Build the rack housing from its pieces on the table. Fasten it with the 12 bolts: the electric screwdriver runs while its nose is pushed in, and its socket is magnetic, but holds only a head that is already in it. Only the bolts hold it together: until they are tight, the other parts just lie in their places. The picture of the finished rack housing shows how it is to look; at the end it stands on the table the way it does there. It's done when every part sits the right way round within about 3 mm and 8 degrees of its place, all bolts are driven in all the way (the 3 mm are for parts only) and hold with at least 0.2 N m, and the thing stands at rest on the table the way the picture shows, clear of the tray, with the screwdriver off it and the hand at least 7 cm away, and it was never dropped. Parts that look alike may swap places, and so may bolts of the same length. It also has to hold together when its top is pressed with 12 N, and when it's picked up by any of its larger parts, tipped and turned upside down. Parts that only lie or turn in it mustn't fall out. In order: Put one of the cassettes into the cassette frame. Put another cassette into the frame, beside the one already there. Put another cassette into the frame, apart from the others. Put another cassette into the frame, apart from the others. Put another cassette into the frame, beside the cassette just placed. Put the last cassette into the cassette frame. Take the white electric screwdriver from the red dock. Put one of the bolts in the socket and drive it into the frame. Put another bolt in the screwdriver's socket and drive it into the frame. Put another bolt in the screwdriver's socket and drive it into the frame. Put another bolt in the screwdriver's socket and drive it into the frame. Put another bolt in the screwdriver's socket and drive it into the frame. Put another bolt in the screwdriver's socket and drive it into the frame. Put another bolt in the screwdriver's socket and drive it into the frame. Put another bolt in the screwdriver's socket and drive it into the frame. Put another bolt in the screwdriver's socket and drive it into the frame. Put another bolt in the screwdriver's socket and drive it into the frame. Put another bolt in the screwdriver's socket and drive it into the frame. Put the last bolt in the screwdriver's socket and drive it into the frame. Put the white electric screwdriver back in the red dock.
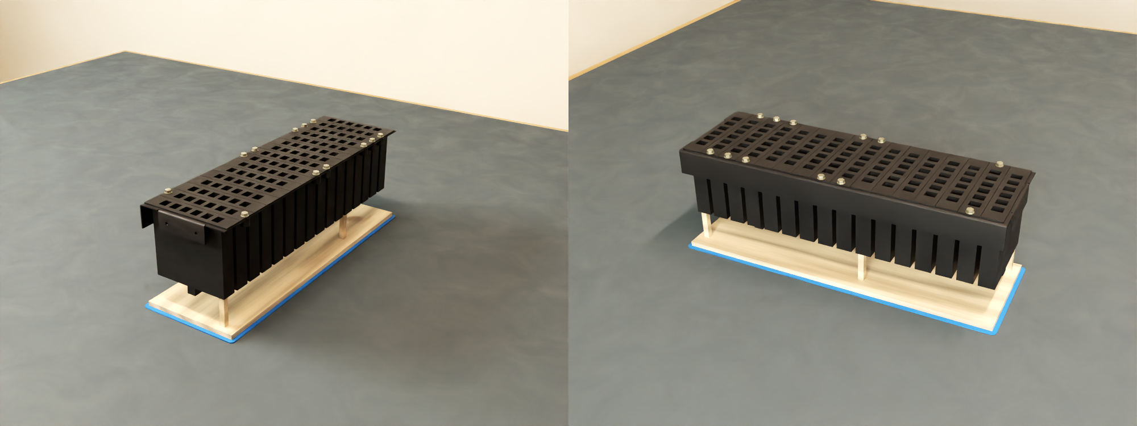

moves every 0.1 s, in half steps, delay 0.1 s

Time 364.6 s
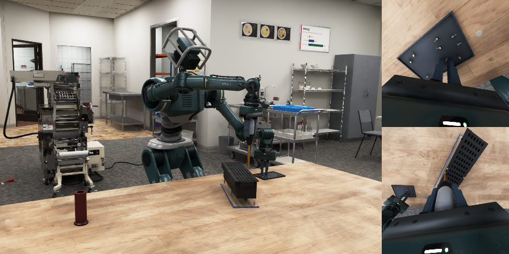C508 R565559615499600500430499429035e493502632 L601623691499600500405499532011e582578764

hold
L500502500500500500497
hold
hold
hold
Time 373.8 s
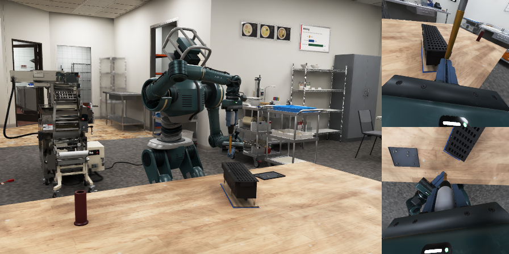C508 R551556669499600500430499429035e486489633 L551593668474521406404500527002e542595791

R498512502 L498494500494500501500
R498512502 L498494500490500503500
R498512500 L500494498483500504500
L501494496479500505500
R500508502 L500494498479500505500
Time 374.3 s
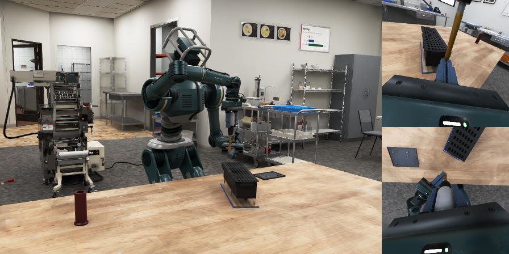C508 R551557669499600499430499429035e486490633 L551593668474514405404501527002e542595792

L500494498481500506500
L500494498485500504500
L500494498490500503500e490504497
R498506500
R498504500 L500494500496500501500
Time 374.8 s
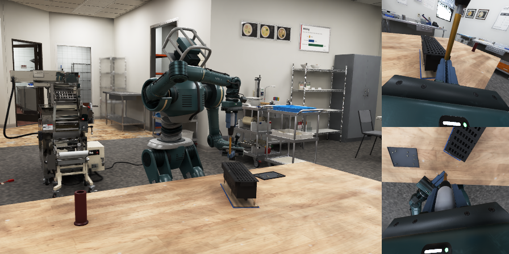C508 R551557669499600499430499429035e486490633 L551593668473500404404501527003e540595792

R498500502
R500500502
R500500500
hold
hold
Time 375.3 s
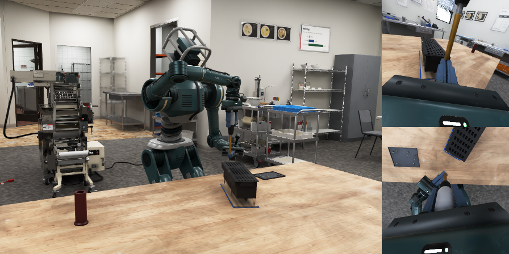C508 R551556669499600499430499429035e486490633 L551593668473499404404501527002e540596792

hold
hold
hold
hold
hold
hold
hold
L500498500
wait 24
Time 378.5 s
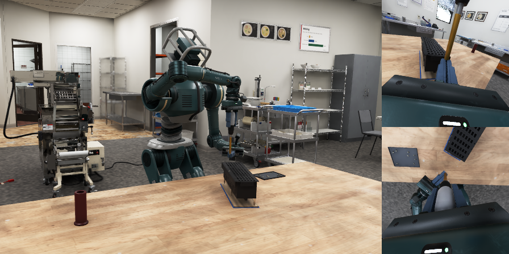C508 R551556669499600500430499429035e486490633 L551593668473498404404501527002e540596792

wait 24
R500502502
R500500500
R500498500
R500496500
L500500500500500500507
hold
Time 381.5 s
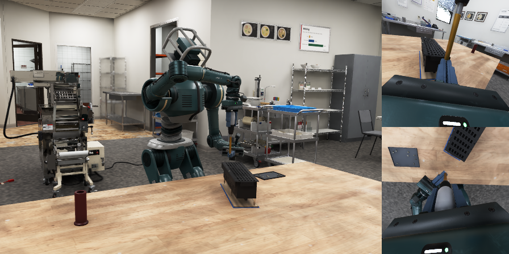C508 R551556669499600500430499429035e486490633 L551592668473498404404501527002e540596792

hold
hold
R500496500
R500490502
R498482498
R498478488 L499502504
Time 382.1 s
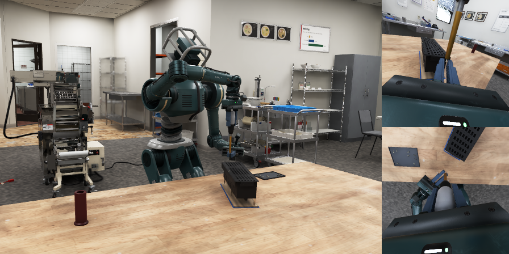C508 R551555669499600500430499429035e486490633 L551593668473498404404501527007e540596792

R494480469 L503506506502498500504
R489488442 L511512509510496497500
R488496422e464506481 L521518513521492495500
R488502422 L531520512531486494500
R489502428498500500500 L537520513537482493500e498500502
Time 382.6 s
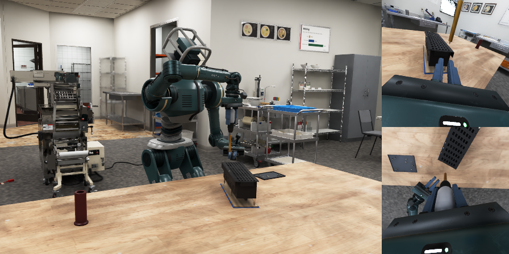C508 R549552655499600500430499429035e480490630 L554596670478510403403500522011e542595795

R490504424 L545520514543480493500e455512472
R487504412 L554528517553476495500
R485506401 L562534520561472496500e466512433
R485506397 L566534523565470498500e469510411
R486506403 L561530526564470502500e481504397
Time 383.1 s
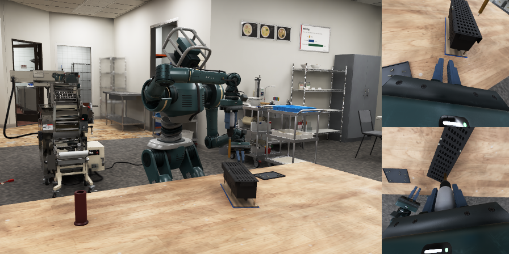C508 R546554631499600500430499429035e472494625 L568603675499555416400499500011e536597787

R487510416 L557528528564472506500
R490518436 L555528529565472508500
R495522461 L557526530565472512500
R498522482 L554524531562472516500e548474407
R499516494 L552522533560472518500e538466408
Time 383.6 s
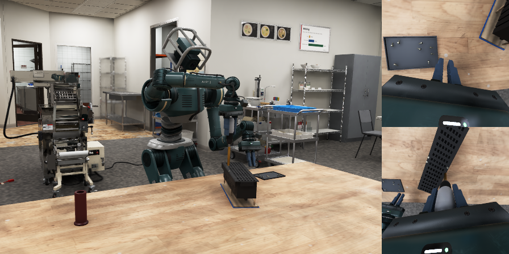C508 R543558614499600500430499429035e469499623 L582610683509590458403498475011e541595761

R500510500 L541522527552476519500e525466418
L526524517536482515500
R500502502 L515526510521490509500
R500502502 L507520505510496503500
R500502500 L502512502
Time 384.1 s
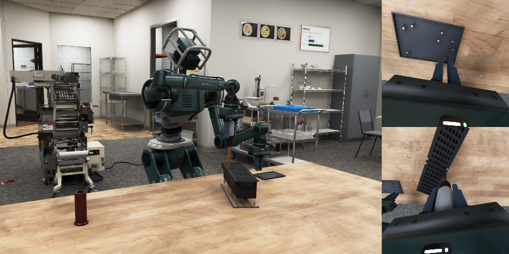C508 R543561613499600499430499429035e469501623 L592617689498600499410498456011e548588744

L500506500
hold
hold
hold
hold
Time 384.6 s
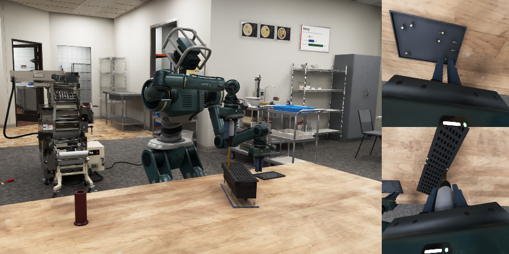C508 R543561613499600499430499429035e469501623 L592618689498600500410498456011e549588744

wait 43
R502502498 L500504498
L500510498500498498500
R502504498 L502516498
L500518498500498500500
R502504496 L500514498
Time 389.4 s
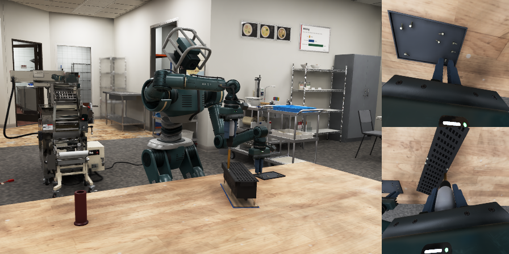C508 R544561613498600499430498429035e470501623 L592620689499600500411499455011e548589745

L500510498
L500508500
R500498500
R500500502498500498500 L500502500
R498504502 L500502500500500500497
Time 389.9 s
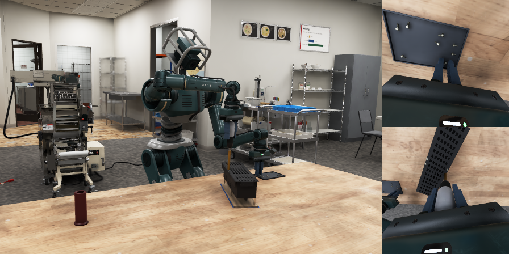C508 R544562613498600500430499429035e470501623 L592623688499600500411499454011e548589745

R498508502
R498512500 L500502500500500500497
R500514500e502498500
R500514500
hold
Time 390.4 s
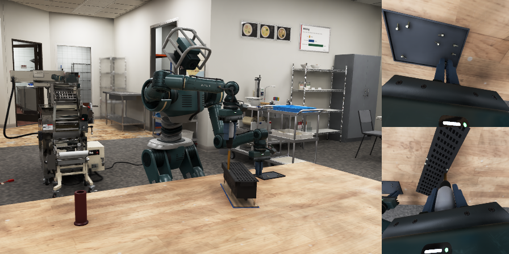C508 R543563613500600499430499429035e469501623 L592623689499600500411499454006e548589745

hold
R498512500
hold
hold
R500512500
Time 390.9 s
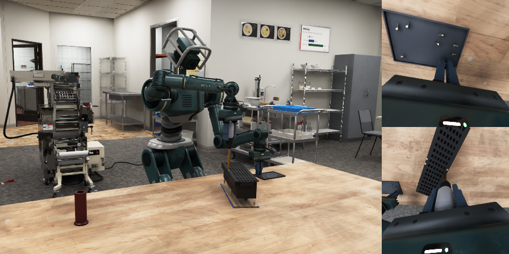C508 R543563613500600499430499429035e469501623 L592623689499600500411499454006e548589745

hold
hold
R498512500
R498514500
hold
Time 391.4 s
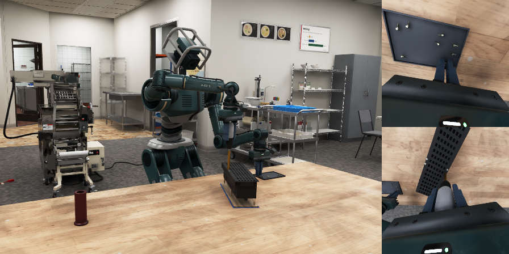C508 R543563613500600499430499429035e469501623 L592623689499600500411499454006e548589745

hold
R500514500
hold
hold
hold
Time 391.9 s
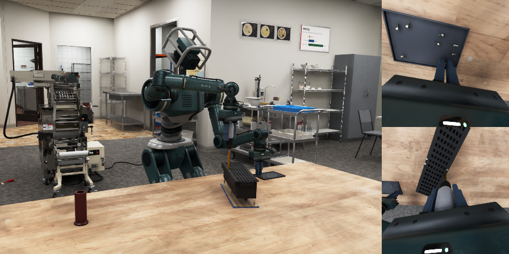C508 R543563613500600499430499429035e469501623 L592623689499600500411499454006e548589745

hold
R498514500
hold
hold
hold
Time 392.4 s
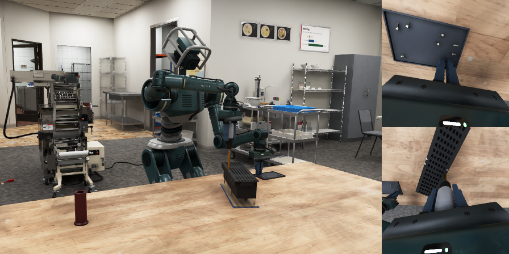C508 R543563613500600499430499429035e469501623 L592623689499600500411499454006e548589745

hold
hold
hold
hold
hold
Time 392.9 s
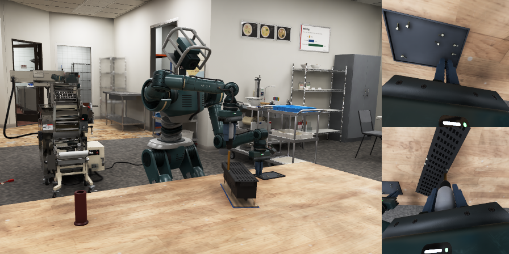C508 R543564613500600499430499429035e469501622 L592623689499600500411499454006e548589745

hold
hold
hold
hold
hold
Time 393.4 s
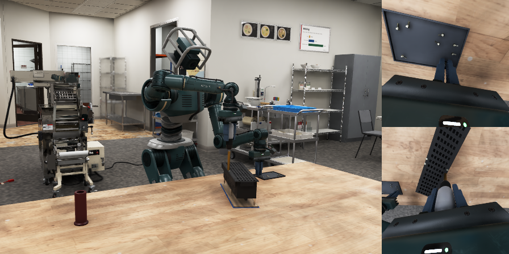C508 R543564613500600499430499429035e469501622 L592623689499600500411499454006e548589745

hold
hold
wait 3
R500510500
R500506498 L500498500
R500498498 L502496498
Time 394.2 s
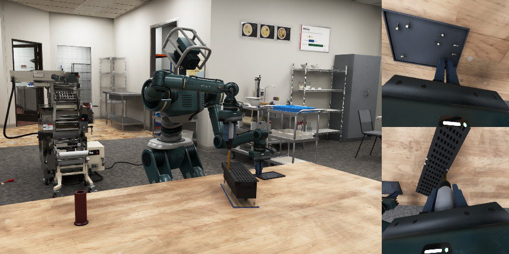C508 R543564613500600499430499429035e469501623 L592623689499600500411499454006e548589745

R502486500 L508492497e497498490
R502480500 L515492496500502500500
R502474500 L517496494e502492484
R500480502 L517502496500502500500
L508506497
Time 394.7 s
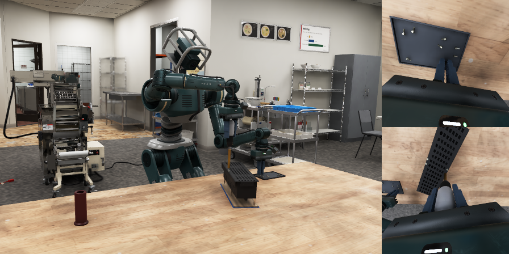C508 R544560613499600499430499429035e469500623 L595621688499600500411499455006e548588742

R500498500 L506506499
L502506500
L500504500500500500505
hold
hold
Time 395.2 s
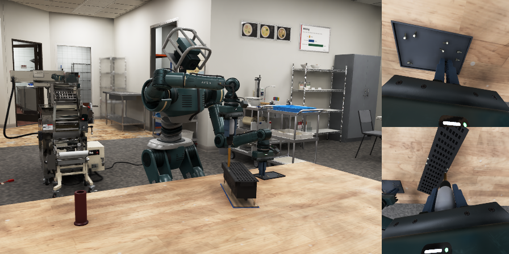C508 R544559613499600499430499429035e469500623 L596623687499600500410499456007e549587742

hold
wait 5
L500500502
L497498506
L497496508
L495496509
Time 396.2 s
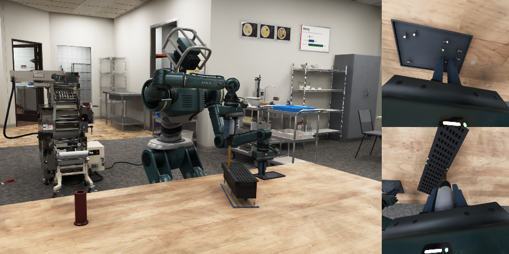C508 R544559613499600499430499429035e469500623 L596622688499600500410499456011e548587742

L497496508
L498498504
hold
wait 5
L500500502
hold
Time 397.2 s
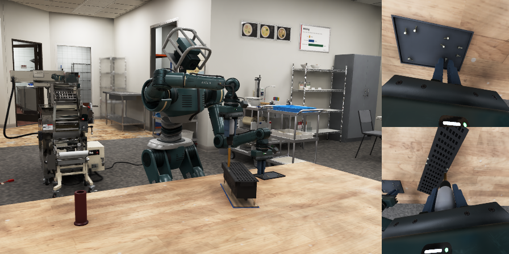C508 R544559613499600499430499429035e469500623 L595622689499600500410499456011e548588743

hold
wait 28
L500502500
L500504502
L500504502
L500504500
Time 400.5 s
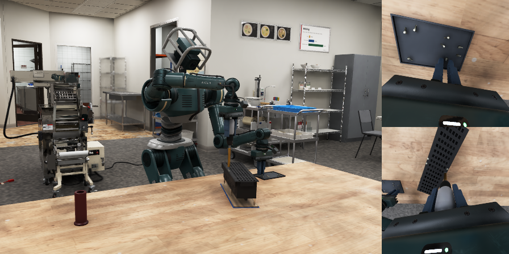C508 R544559613499600499430499429035e469500623 L595622690499600500410499456011e547588743

hold
L500502500
L500502500500500500497
hold
hold
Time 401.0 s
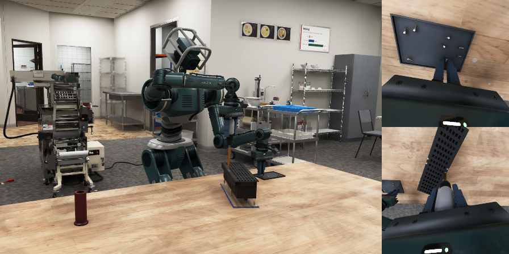C508 R544559613499600499430499429035e469500623 L595623690499600500410499456006e547588743

L500502500500500500497
hold
hold
hold
hold
hold
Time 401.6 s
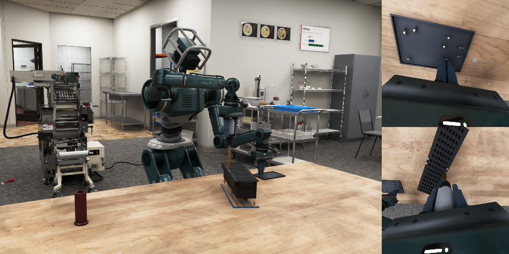C508 R544559613499600499430499429035e469500623 L595623690499600500410499456002e547588743

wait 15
R504496502 L500500500e505502507
R515494512 L500494500498500500500
R533490528 L499486496494500497500
R552484547 L498474486485502494500
R565480559e563484526 L495468473474506486500e493512525
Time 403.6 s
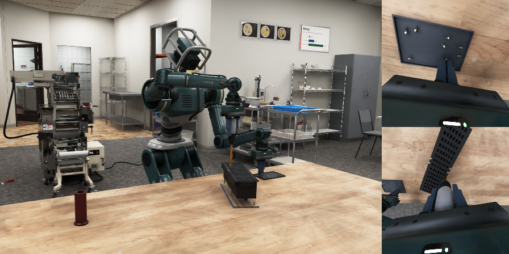C508 R547558616499600499430499429035e472499624 L595621689500600498410499456002e548589744

R570478566 L493466459458508480500e494520548
R572478566 L490464450448508477500e490524559
R574478566 L487460446443508476500e484522560
R576480566 L485458444440510478500
R578478569 L487456444440510478500e464516548
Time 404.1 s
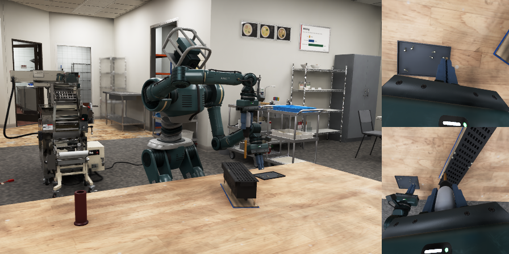C508 R566553633499600499430499429035e491496634 L593612678517590459408500462002e545594756

R576480568 L485456442438510478500e475514553
R570484566 L485454444436510478500
R561492556 L485452448438510480500
R542506538 L484454454442510482500
R523516521 L485462462451508486500e488502517
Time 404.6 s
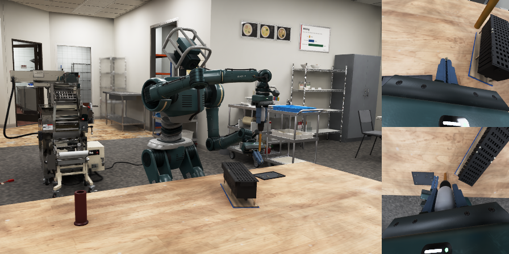C508 R586548651499600499430499429035e511498651 L589599662525548416404500471002e537597768

R509516507 L491474473467504490500e489500505
R502514500 L496486483480502495500
R500508500 L499496492e502500500
hold
R498500500
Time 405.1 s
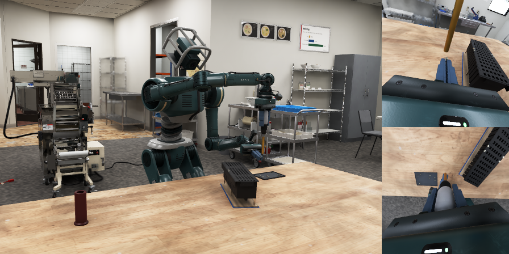C508 R589553654499600499430499429035e514500654 L587593655524521405403500475002e535597770

hold
hold
hold
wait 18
R498500502
R498500504
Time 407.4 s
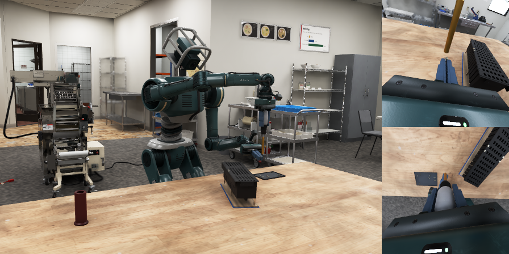C508 R589553654499600499430499429035e514501654 L587593655524521405403500475002e535597770

R496502503
R493504505
R493506505
R495506505 L500498500
R498504504
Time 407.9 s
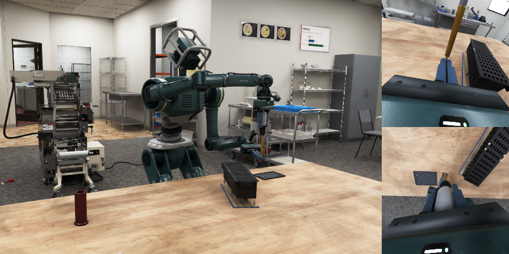C508 R587554655499600499430499429035e512500652 L587593655524521405403500475002e535597770

R500502500
R500504500
R500506502
R500508502
R498512502e500500500 L500498500498500498500
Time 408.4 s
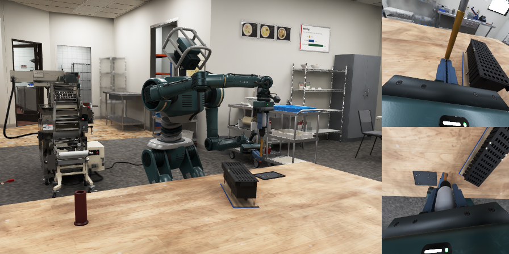C508 R587556656499600499430499429035e512501651 L587593655524522405403500475002e535597770

R498512500 L500496498494500497500
R498510500 L500492498490500497500
R500510502 L500490498486500496500
R500510502 L500492498482500496500
R500510502 L500494498478500495500
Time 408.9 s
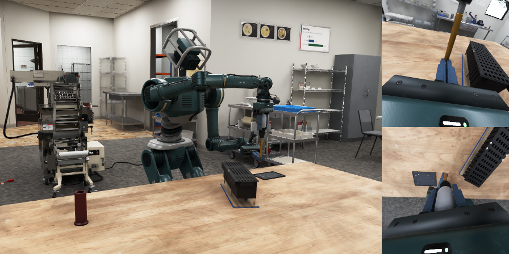C508 R587557656499600498430498429035e512501651 L587594655525516404403501475002e537598772

L500494498476500495500
L500494498480500495500
L500494500486500496500
L500494500490500497500
R500504502 L502494500
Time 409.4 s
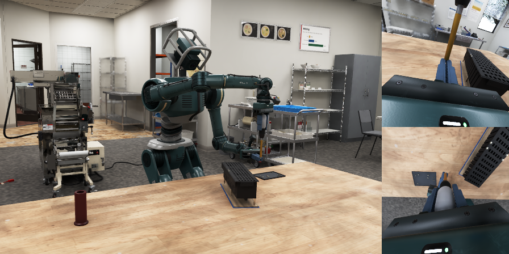C508 R587558656499600499430498429035e512501651 L587594654525500403403501475002e547596778

R500502502
R500500500 L500494500
R500500500
R500500500
hold
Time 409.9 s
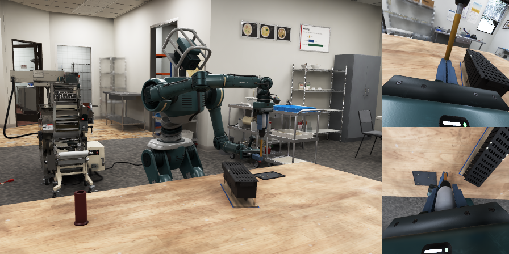C508 R587557656499600499430499429035e512501651 L587593654525498403403501475002e549596779

hold
hold
hold
hold
hold
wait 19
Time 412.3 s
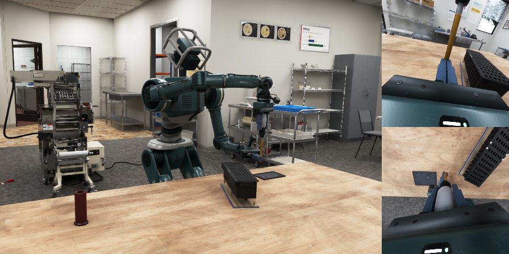C508 R587557656499600499430499429035e512501651 L587593654525498403403501475001e549596779

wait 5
R500502500
R500500500
R500498502
R500496502 L500498500500500500507
hold
R500498500
hold
hold
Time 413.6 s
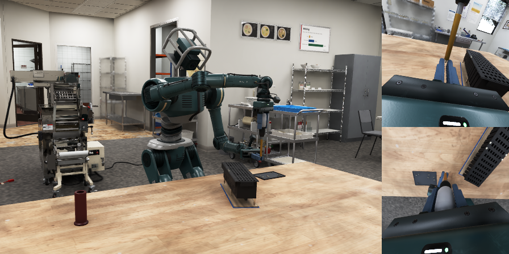C508 R587556656499600499430499429035e512501652 L587593654525498403403501475007e549596778

R500494502
R500488502
R495480495 L500504502
R485478488 L499506506500500500504
R466484469 L499508510506504501500
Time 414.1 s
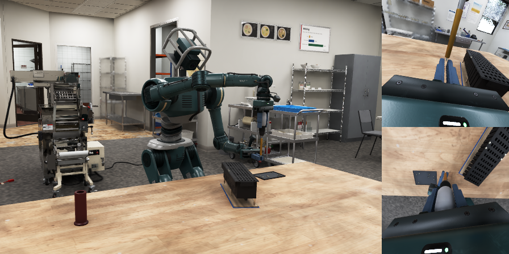C508 R587554656499600499430499429035e512500651 L587593654525498403403501475007e549596779

R448496449e450484449 L498512514512512502500
R436504437 L500518514522526503500
R432510435 L502520516534538504500
R437514439 L506522519542544501500
R444518448502500502500e448502463 L507524523545548498500
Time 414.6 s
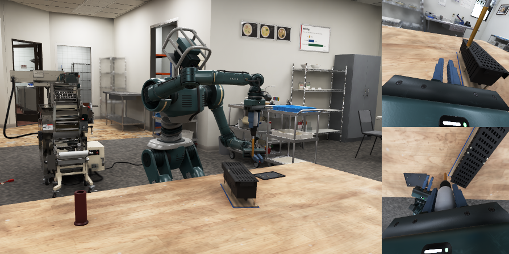C508 R573554642500600499430499429035e497497638 L587597658507515401400501493011e564590785

R462522467 L509524527547550494500
R480522483 L510522530548550490500
R491518493 L510522530546552484500
R498510498 L512522530545552480500
R500506500 L514520532541552477500
